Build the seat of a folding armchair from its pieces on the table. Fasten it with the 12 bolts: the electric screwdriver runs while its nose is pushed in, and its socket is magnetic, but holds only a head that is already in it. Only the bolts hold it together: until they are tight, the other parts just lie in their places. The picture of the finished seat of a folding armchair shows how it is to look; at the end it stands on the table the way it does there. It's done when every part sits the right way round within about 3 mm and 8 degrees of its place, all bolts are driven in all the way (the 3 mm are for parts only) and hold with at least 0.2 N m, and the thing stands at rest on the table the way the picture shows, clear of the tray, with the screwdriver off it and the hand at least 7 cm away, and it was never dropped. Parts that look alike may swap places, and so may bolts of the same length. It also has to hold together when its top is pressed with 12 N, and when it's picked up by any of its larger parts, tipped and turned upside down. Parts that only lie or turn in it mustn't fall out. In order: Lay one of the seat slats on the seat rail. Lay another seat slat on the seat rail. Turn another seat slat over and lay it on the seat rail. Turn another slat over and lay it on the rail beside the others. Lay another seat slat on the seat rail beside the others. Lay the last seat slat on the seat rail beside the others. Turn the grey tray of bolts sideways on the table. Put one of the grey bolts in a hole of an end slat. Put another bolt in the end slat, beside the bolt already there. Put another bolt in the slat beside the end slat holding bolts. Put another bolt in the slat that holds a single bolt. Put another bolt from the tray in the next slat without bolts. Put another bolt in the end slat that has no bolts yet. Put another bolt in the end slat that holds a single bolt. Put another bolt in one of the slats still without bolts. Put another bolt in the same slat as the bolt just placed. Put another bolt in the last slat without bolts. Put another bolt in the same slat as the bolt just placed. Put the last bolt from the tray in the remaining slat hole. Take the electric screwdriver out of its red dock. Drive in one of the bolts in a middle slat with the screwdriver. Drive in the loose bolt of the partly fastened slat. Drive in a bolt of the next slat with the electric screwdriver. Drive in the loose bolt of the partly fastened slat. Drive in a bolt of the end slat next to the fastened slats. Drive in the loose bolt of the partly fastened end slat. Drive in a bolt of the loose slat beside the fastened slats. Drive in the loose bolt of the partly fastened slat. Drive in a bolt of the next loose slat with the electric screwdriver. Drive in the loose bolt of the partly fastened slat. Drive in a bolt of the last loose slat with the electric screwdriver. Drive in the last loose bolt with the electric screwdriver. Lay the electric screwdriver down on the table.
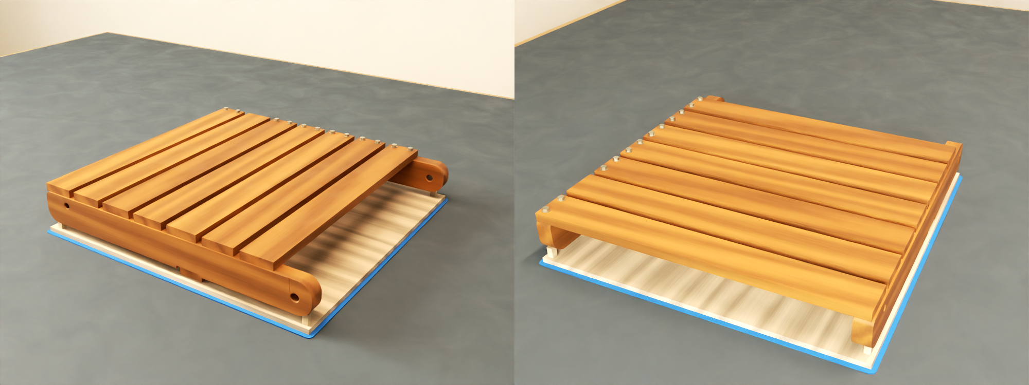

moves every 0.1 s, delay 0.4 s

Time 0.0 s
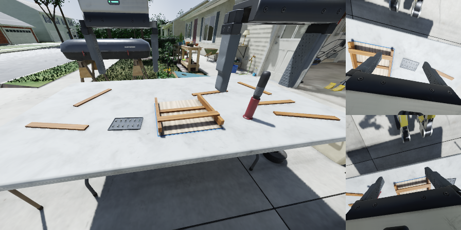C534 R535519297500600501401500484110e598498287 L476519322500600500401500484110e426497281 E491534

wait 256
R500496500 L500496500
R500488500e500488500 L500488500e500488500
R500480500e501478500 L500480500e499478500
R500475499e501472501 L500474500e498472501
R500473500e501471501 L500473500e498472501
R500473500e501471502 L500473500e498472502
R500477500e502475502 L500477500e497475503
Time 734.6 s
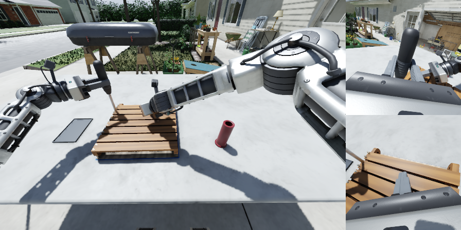C540 R473588364459563566585500553000e553518304 L435551366576501565565500424034e390573262 E500540

hold
hold
hold
hold
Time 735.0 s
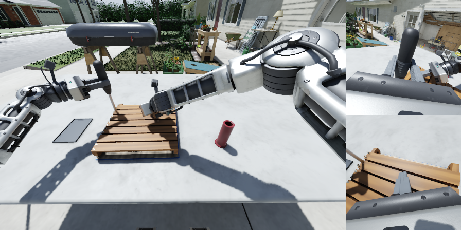C540 R473588364459564566585500553000e553518304 L435552366576501565565500424034e390573262 E500540

hold
hold
hold
R500507500 L500503501
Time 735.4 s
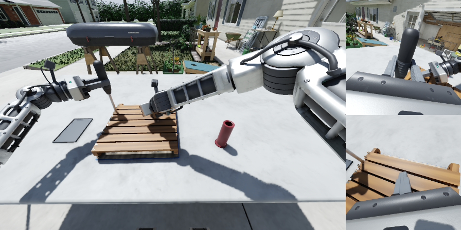C540 R473588364459564566585500553000e553518304 L435551366576501565565500424034e390573262 E500540

R500509500 L500498501
L501495501
R501510499 L500492501
R501511499 L500490498
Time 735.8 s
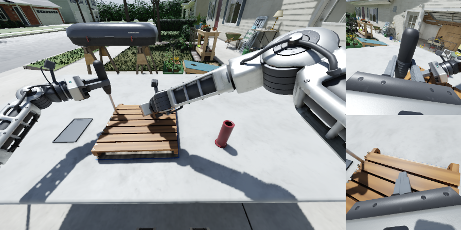C540 R473588364459564566585500553000e553518304 L435551366576501565565500424034e390573262 E500540

R501512498 L500490495
R501513498 L500498492
R501514498 L500500489
L501501491
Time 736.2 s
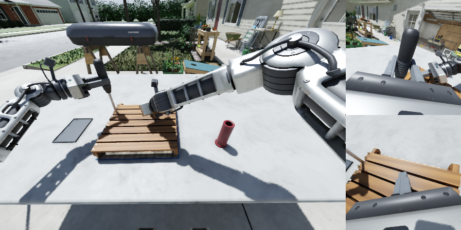C540 R473588364459563566585500553000e554518304 L435550366576503565565500424034e390572262 E500540

L501502496
L499503500
hold
L500502501
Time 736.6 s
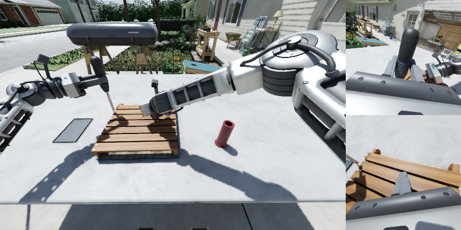C540 R473588364459562567585500553000e554519304 L435548363576503565565500424034e387571260 E500540

R502514499 L500502501
L500503501
L499504501
L500505501
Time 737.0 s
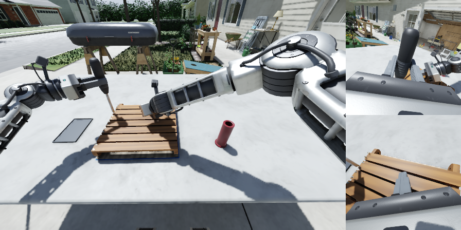C540 R472588364459562567585500553000e554519304 L435548361576503565565500424034e387571258 E500540

L500506501
L500507501
hold
L500507502
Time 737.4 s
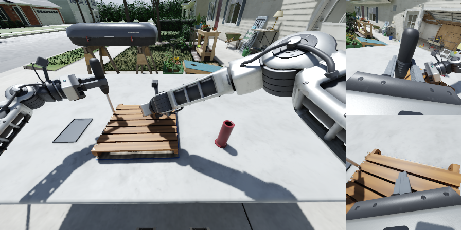C540 R472588364459562567585500553000e554519304 L435548361576502565565500424034e387572258 E500540

L500508502
L500508501
L500508501
L500508501
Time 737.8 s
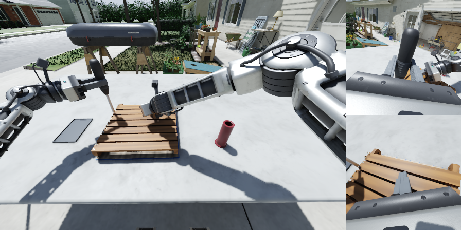C540 R473588364459562567585500553000e554519304 L435549361576502565565501424034e387572258 E500540

L500509502
hold
L500508501
L500508501
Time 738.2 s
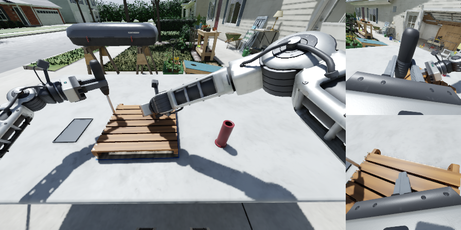C540 R473588364459562567585500553000e554519304 L435550361576501565565501424034e388573258 E500540

hold
hold
hold
hold
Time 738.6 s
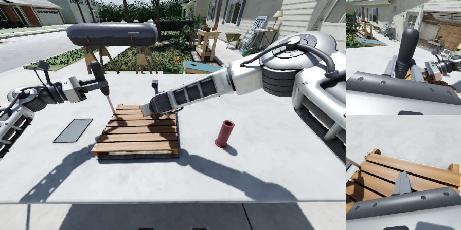C540 R473588364459562567585500553000e554519304 L435550361576501565565501424034e388573258 E500540

hold
L500508502
L500509502
hold
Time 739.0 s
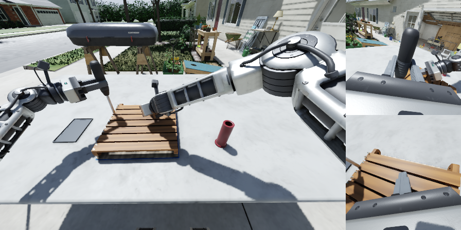C540 R473588364459562567585500553000e554519304 L435550361576501565565501424034e388573258 E500540

hold
L500509501
hold
hold
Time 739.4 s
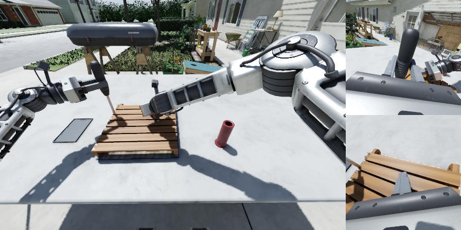C540 R473588364459562567585500553000e554519304 L435550361576501565565501424034e388573258 E500540

hold
hold
L500509502
hold
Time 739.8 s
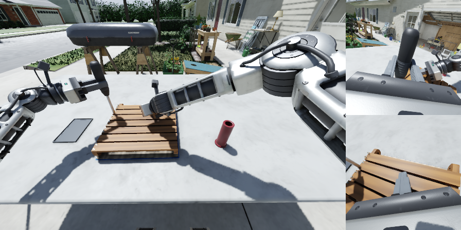C540 R473588364459562567585500553000e554519304 L435551361576501565565501424034e388573258 E500540

hold
hold
L500509502
hold
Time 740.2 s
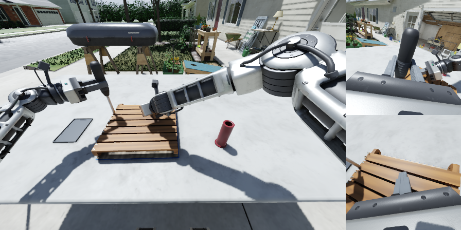C540 R473588364459562567585500553000e554519304 L435551361576501565565501424034e388573258 E500540

hold
hold
hold
L500509502
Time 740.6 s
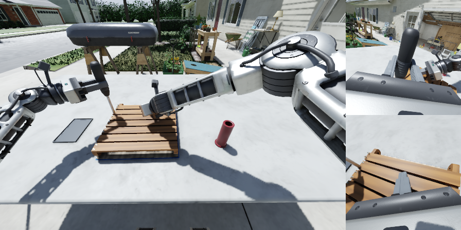C540 R473588364459562567585500553000e554519304 L435551361576501565565501424034e388573258 E500540

hold
hold
hold
L500509501
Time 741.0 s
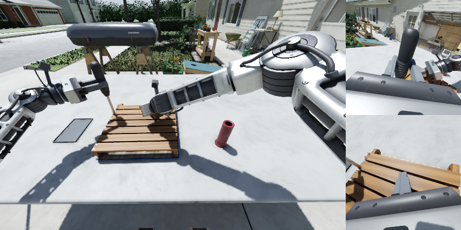C540 R473588364459562567585500553000e554519304 L435551361576501565565500424034e388573258 E500540

hold
hold
hold
hold
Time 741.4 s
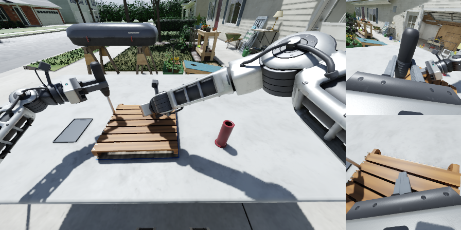C540 R473588364459562567585500553000e554519304 L435551361576501565565500424034e388573258 E500540

hold
hold
hold
hold
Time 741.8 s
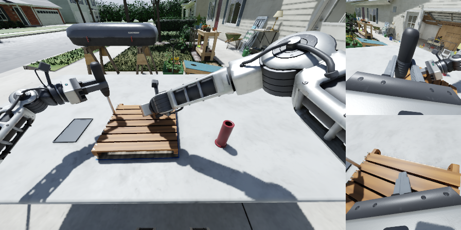C540 R473588364459562567585500553000e554519304 L435551361576501565565501424034e388574257 E500540

hold
hold
hold
hold
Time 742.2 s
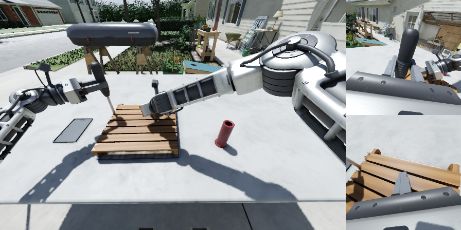C540 R473588364459562567585500553000e554519304 L435551361576501565565501424034e388574257 E500540

hold
hold
hold
hold
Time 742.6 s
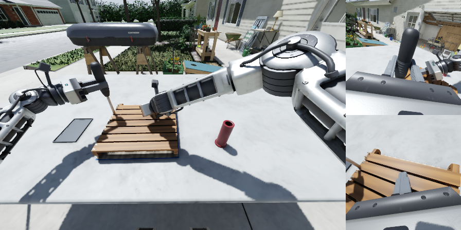C540 R473588364459562567585500553000e554519304 L435551361575501566566500425034e388574257 E500540

hold
L500506502
L500501502
L500497501
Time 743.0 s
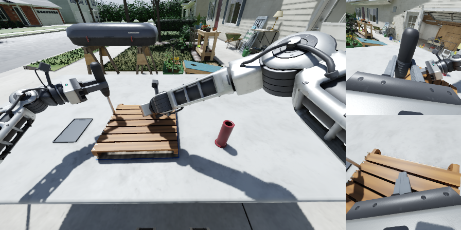C540 R473588364459562567585500553000e554519304 L435551361576501565565501424034e388574257 E500540

L500495501
L500493502
L500491504
L500495508
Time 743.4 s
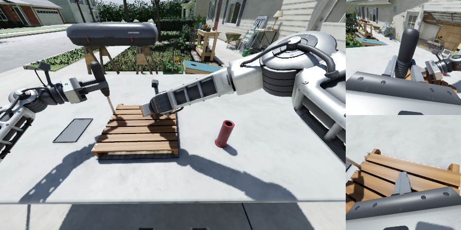C540 R473588364459562567585500553000e554519304 L435551361576501565565500424034e388573258 E500540

L500501513
L500502513
L500503508
L499503504
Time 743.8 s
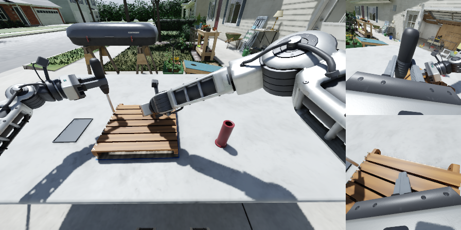C540 R473588364459562567585500553000e554519304 L435548362576503565565500424034e387571259 E500540

L499503502
hold
L500502501
L500502501
